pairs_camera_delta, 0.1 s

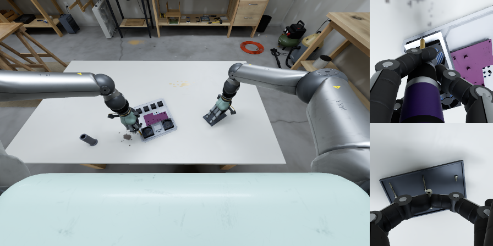R 226 -54 811, -4 57 82, -88 38 -30, 0, tips 0 -9 128, 23 87 142, 0 5 130, -23 78 145. L -278 12 711, 2 44 90, 0 -90 44, 24, tips 0 10 144, 23 -3 147, 0 -31 146, -23 7 141. Base. Head 0 60. Camera 749, 0 -50 -87

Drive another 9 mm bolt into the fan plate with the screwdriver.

R: position x=-9 y=+12 z=-12 rotation rx=-1.1 ry=+7.4 rz=+15.9 thumb thumb_x=+0 thumb_y=+5 thumb_z=-4 index index_x=+0 index_y=+2 index_z=-2 middle middle_x=+0 middle_y=-5 middle_z=-3 ring ring_x=+0 ring_y=+0 ring_z=+0 | L: position x=+0 y=+2 z=+2 rotation rx=+0.0 ry=+0.2 rz=-0.2 grip=-15 thumb thumb_x=+0 thumb_y=-19 thumb_z=-10 index index_x=+0 index_y=+1 index_z=-1 middle middle_x=+0 middle_y=+28 middle_z=-10 ring ring_x=+0 ring_y=+0 ring_z=+0 | base forward=+0 left=+0 turn_left=+0.0
